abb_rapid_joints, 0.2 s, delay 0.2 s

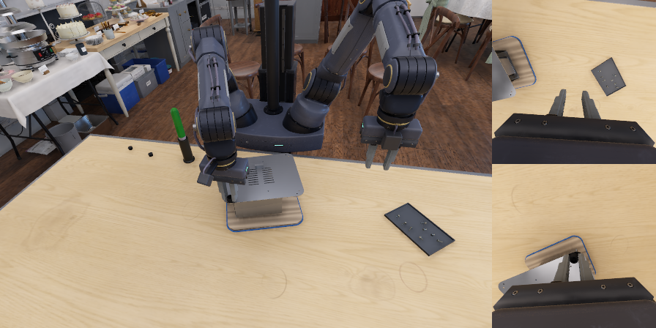R joints -33 58 -20 54 -2 77 21, 586 -3 148, 0 0 -100, 0 -100 0, 17. L joints 7 18 -4 84 -19 75 -6, 468 357 212, 0 -1 -100, 0 100 -1, 30. Torso joints 430. Camera 1000 199 657, -71 -25 -66, -26 96 -8
T_ROB_R: MoveAbsJ [-33.3,58.1,-20.4,54.1,-1.6,76.7,21.4], vmax, fine, tool0;
T_ROB_R: g_MoveTo 16.6;
T_ROB_L: MoveAbsJ [7.1,18.1,-3.9,83.9,-19.1,74.9,-6.1], vmax, fine, tool0;
T_ROB_L: g_MoveTo 30.1;
Set_torso [429.5];

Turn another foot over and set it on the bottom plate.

T_ROB_R: MoveAbsJ [-33.1,58.5,-20.4,53.7,-1.6,76.7,21.4], vmax, fine, tool0;
T_ROB_R: g_MoveTo 31.6;
